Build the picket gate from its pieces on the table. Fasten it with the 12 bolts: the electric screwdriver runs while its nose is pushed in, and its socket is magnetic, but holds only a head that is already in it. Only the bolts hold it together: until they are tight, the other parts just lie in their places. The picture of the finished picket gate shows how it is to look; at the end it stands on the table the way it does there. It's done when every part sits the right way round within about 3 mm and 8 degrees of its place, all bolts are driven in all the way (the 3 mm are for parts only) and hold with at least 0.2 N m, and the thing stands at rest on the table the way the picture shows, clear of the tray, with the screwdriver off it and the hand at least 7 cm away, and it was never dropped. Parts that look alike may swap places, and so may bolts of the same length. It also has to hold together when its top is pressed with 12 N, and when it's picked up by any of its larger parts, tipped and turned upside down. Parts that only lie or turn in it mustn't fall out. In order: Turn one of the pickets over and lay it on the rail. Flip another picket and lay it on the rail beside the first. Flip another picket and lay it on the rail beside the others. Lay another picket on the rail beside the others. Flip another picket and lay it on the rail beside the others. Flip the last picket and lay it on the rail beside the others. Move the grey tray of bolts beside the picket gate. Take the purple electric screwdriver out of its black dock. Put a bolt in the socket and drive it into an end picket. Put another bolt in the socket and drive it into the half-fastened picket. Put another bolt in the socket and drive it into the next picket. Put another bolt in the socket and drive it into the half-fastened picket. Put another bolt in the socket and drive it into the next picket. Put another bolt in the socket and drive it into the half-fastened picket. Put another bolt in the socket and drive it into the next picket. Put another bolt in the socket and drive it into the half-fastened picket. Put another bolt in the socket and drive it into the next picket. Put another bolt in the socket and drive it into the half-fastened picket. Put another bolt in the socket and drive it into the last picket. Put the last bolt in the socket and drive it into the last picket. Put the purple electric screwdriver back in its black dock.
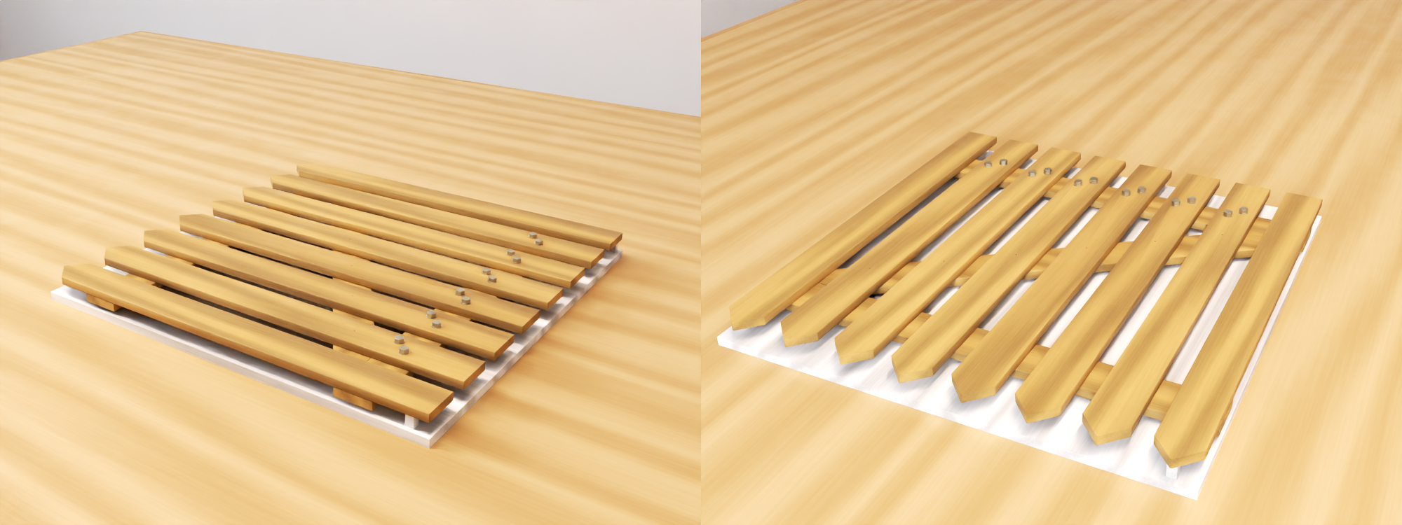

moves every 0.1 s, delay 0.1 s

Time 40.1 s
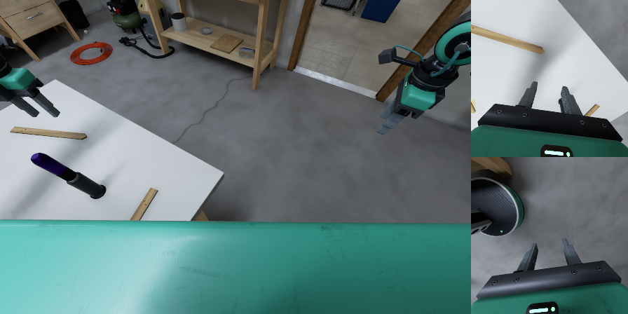C560 R598596331500600500551500586051e658550261 L361600342500600500600500505050e339548252

L454525511500466500500
L454525510501467501500
L455523510501467501500
L456523510501466501500
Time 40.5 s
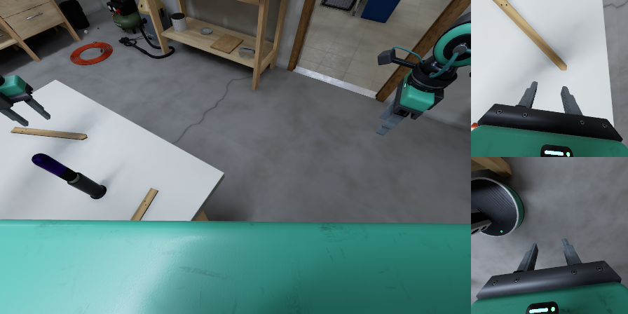C560 R598597331500600500551500586051e658550261 L341612347500600500585500552050e339549254

L457523509501466500500e505497518
L457523510500466501500
L456521511500467501500
L460522510501469501500
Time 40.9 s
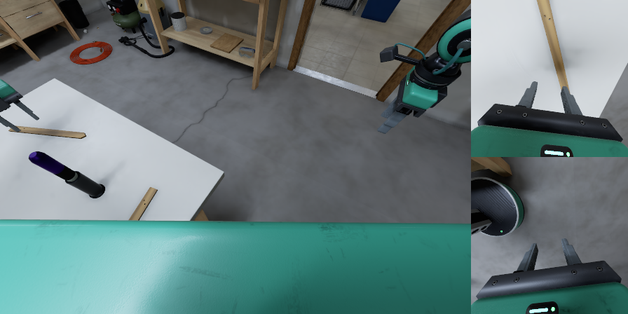C560 R598595331500600500551500586051e658550261 L323620351500600499550501587050e341547260

L465520509501473501500
L475514507501480501500
L485508504501487500500
L493503502501493500500
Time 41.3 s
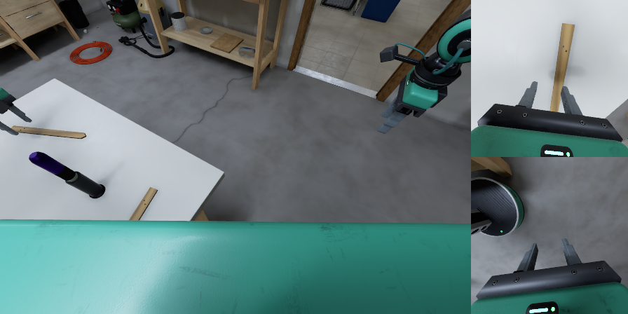C560 R598595331500600500551500586051e658550261 L309628354500600500517500599050e344549271

L498500500
hold
hold
hold
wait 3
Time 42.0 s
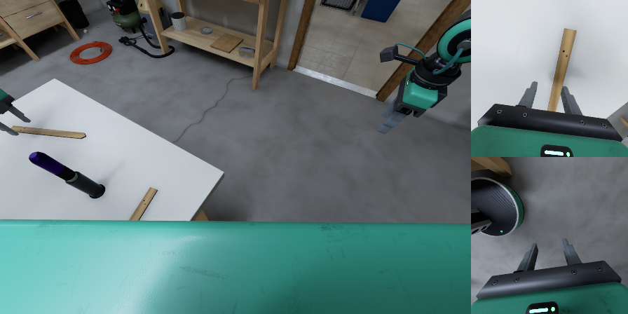C560 R598595331500600500551500586051e658550261 L308629355500600500513500599050e345550272

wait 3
L503502501
L506506503
L509512507e504509511
Re500500502 L510517510
L510520510e507512515
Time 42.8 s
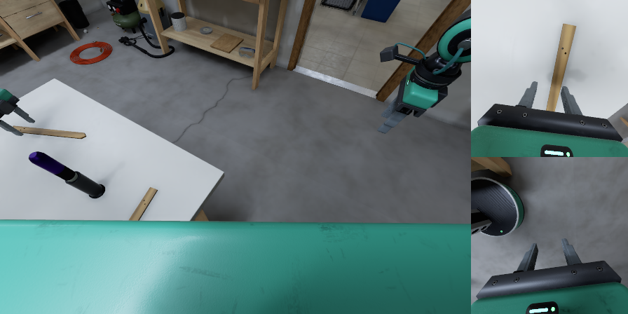C559 R598594331500600500551500586051e658550261 L310631357500600500513500599050e345550274

Re500495501 L510520508
L506519503e504513509
Re500495501 L504509503
L501508499e502508504
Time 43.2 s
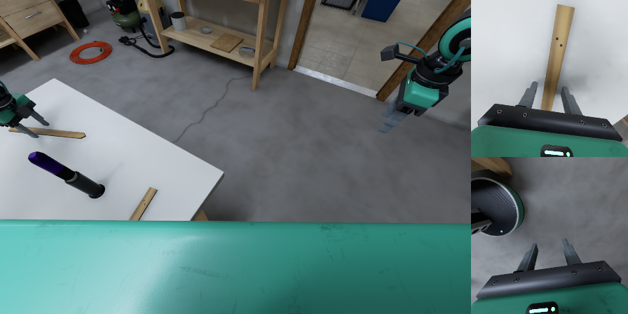C560 R598594331500600500551500586051e658550261 L314640360500600500513500599050e348553279

Re500495502 L501501500
Le501506502
L500500499500500500500e501504501
hold
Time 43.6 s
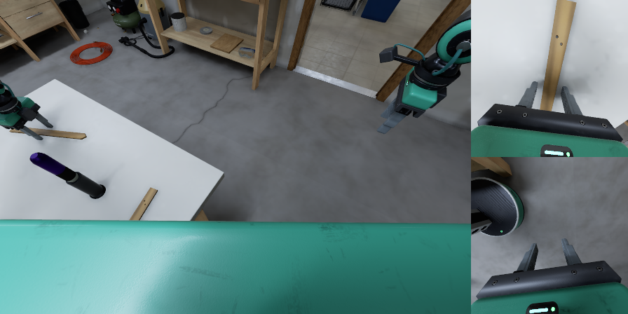C560 R598596331500600500551500586051e658551261 L314644360500600500513500599050e348555280

hold
hold
hold
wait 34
L500499499500500500482
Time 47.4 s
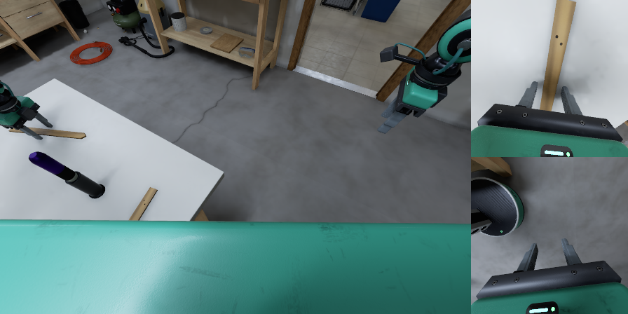C560 R598595331500600500551500586051e658551261 L314643360500600500513500599050e348556280

hold
L499498499
hold
L500498499500500500496
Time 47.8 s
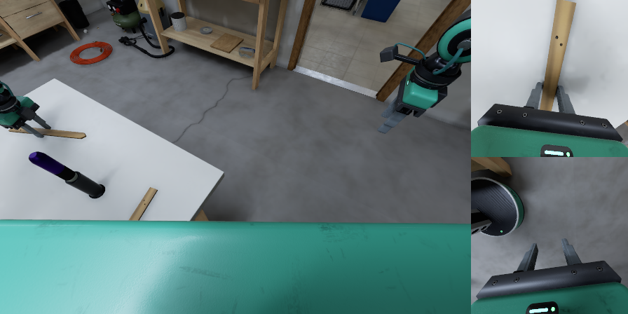C560 R598595331500600500551500586051e658551261 L313643360500600500513500599032e348556280

hold
L501498499500500500496
hold
hold
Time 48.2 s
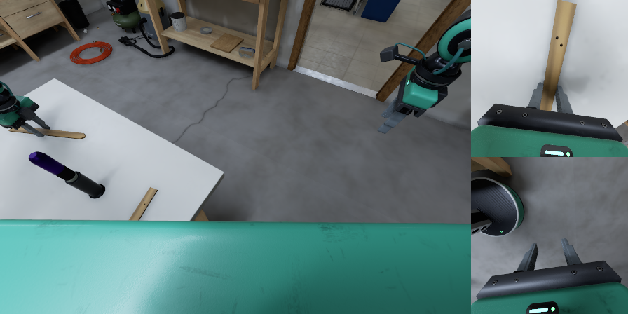C560 R598595331500600500551500586051e658551261 L313642360500600500513500599026e348556280

L501497499
L500494499500500501493
L500488499
L502482499
L508474499
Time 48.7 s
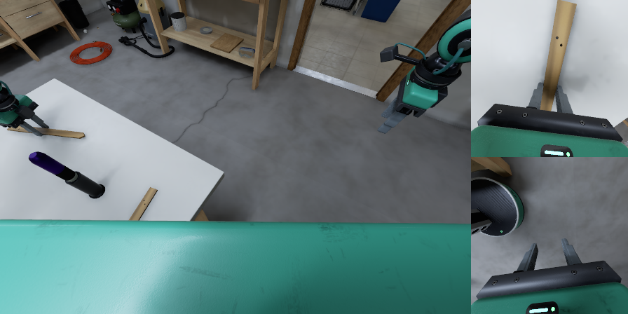C560 R598595330500600500551500586051e658551261 L313640360499600500513500599026e348555279

L516470499500501499500
L527469497500503499500
L537471495500504500500
L545474495500504500500
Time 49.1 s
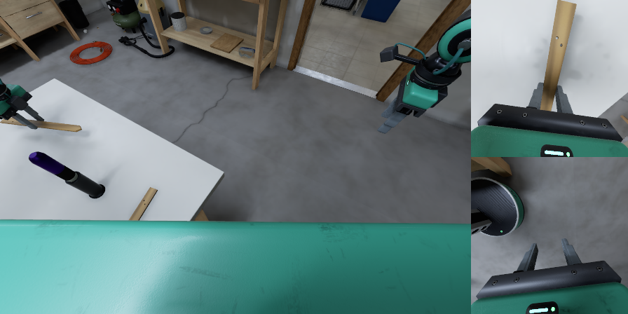C560 R598595330500600500551500586051e658551261 L319629360500600500515500599026e345550274

L550476496500505500500
L553477497500505499500
L553478497499505499500e500491497
L553479495499505499500
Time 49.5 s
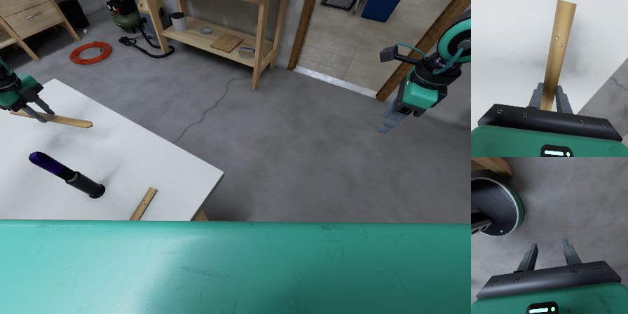C560 R598595331500600500551500586051e658551261 L339619359499600501521500598026e343547267

L554478495500506499500
L553478495500506497500
L553478496500507494500
L554477495500510491500e503492506
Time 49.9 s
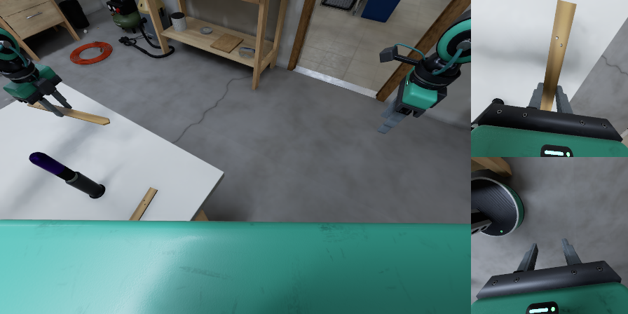C560 R598595331500600500551500586051e658551261 L359612357500600500528500596026e343545266

R499499500 L554476493500511489500
R494495501500503502500 L554477493501512487500
R486491504500507505500 L555478494502512486500
R474485509500512509500e495493516 L556478495503512486500
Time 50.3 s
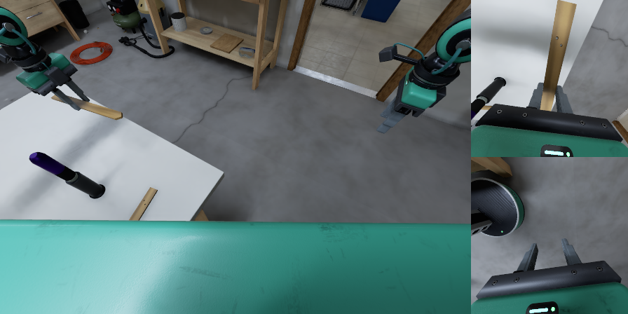C560 R597595331499600499552501585051e658551262 L383601355514599500543494590026e343543268

R464480514499516513500 L557476496503512485500
R456475516497519517500 L557475496503512485500
R452473517496520521500 L556476495504512486500
R451471517494520525500e492496518 L556475495505512486500
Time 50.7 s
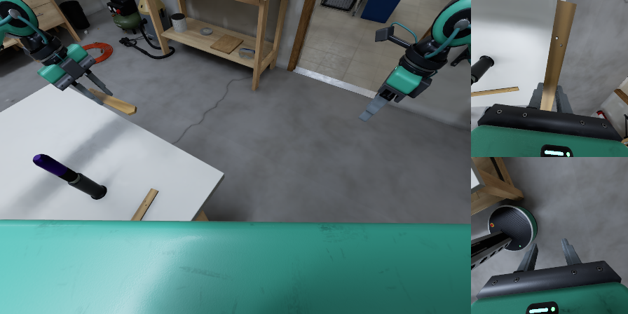C560 R583589336482598499568513572051e655550269 L407594353534594500555480581026e345542271

R452471515493519527500 L555475494506511485500e507498512
R453470514491518529500 L554476495506511484500
R453469514490517531500 L555475496507512483500
R456470515488515532500e496505509 L556475496509513480500
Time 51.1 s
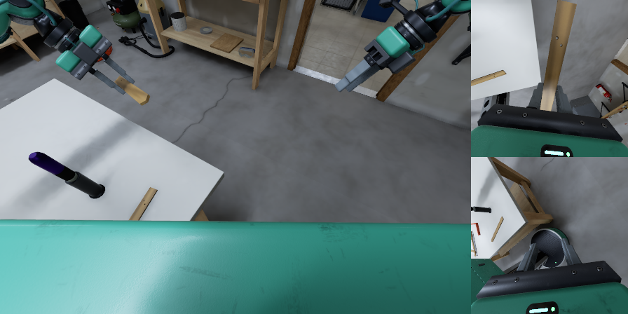C560 R562575343447585499574547548051e652548276 L430582351552586500562463569026e347539275

R459471514488513532500 L558474496511513477500e506505513
R463471513488510532500 L558472495513512474500
R465472513487508533500 L558471495515512472500
R467473512487506533500 L557471496517511472500
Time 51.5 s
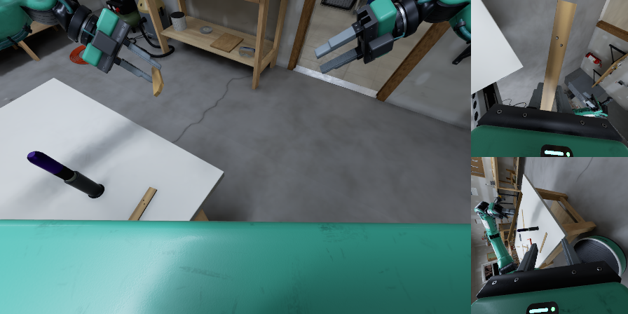C560 R545562349415553500551582524051e651551280 L453571350575566500558435550026e350540281

R466475512488505532500 L556471497518509472500
R465479509490503527500 L555470497518507472500
R461484506492502521500 L553470496518506472500
R455490503495501513500 L549472497517504474500
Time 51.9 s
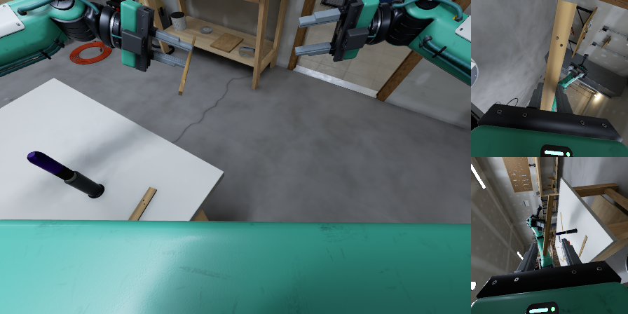C560 R530552354401512500512599505051e647560286 L477559348594533499533408523026e353549289

R451495502498500506500 L544477497515501478500
R452497500 L536485498510500485500
R457498498e478497526 L527492499506500491500e518516518
R466499498 L518496499503500495500
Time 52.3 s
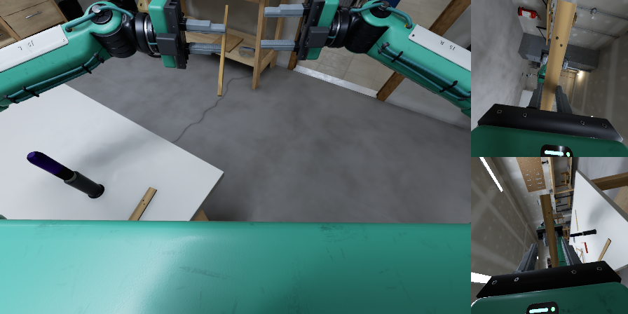C560 R511550356400501500501600500051e637565298 L495550346600504499504400502026e362562299

R476500498 L511499498
R486500499
R494499499
R498499499
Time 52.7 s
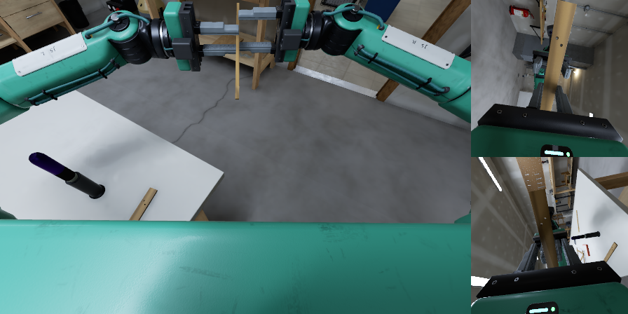C560 R500551356400501500501600500051e631564305 L501550346600500499500400500026e365565303

hold
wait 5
R500499498500500501474
hold
hold
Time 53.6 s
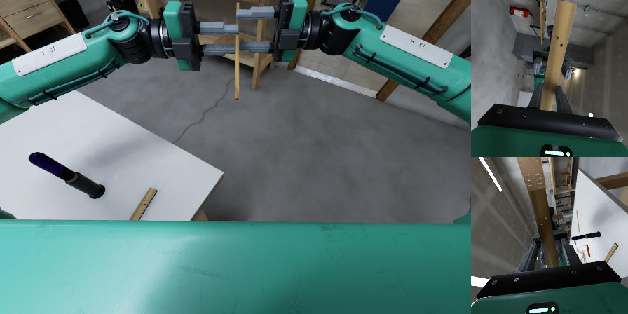C560 R499550356400500500500600500045e631565305 L501550346600500499500400500026e365565303

R500500499
hold
hold
hold
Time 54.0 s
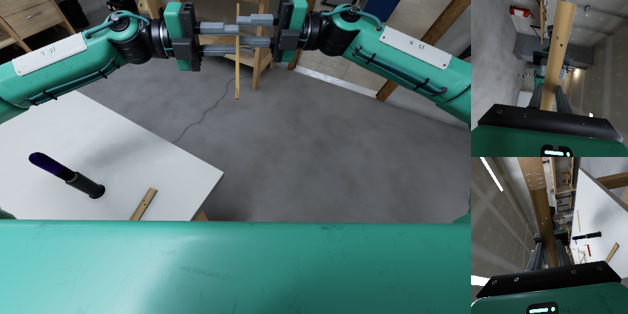C560 R499550356400499500499600500027e631565305 L501550346600500499500400500026e365564303

L500498499
hold
hold
R500500499500500499500
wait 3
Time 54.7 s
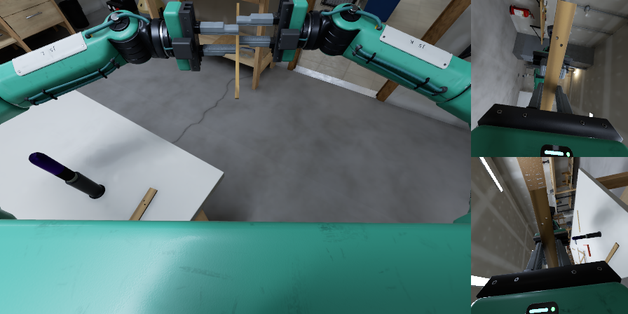C560 R499550356400500500500600500027e631565305 L501550346600500499500400500026e365564303

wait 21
L500499499500500500524
hold
hold
hold
hold
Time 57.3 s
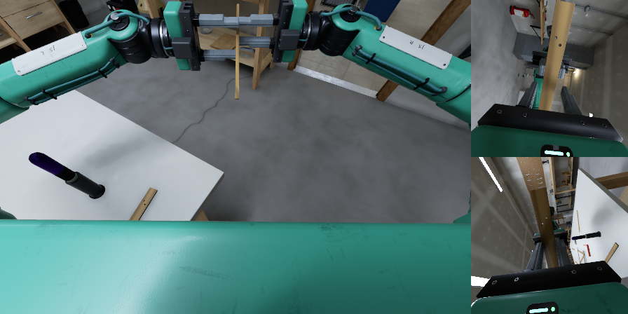C560 R499551356400500500500600500027e631565305 L501550347600500499500400500050e365564303

hold
L499499499
L494499499
R503499498 L486499499
R506499498 L475499499
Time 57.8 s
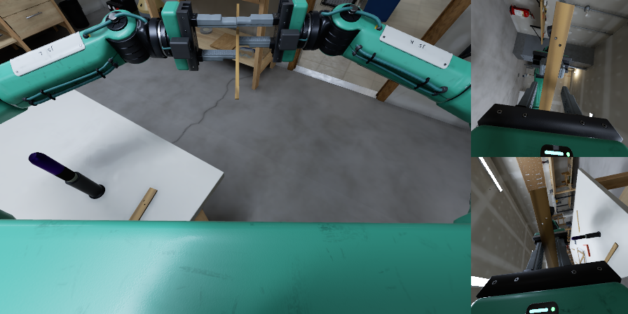C560 R499551356400500500500600500027e631565305 L499550347600500499500400500050e364564302

R510499498 L465500499502500502500
R512499498 L458504498505500506500
R512498498 L454507496508500512500
R509498499 L452511493512502518500
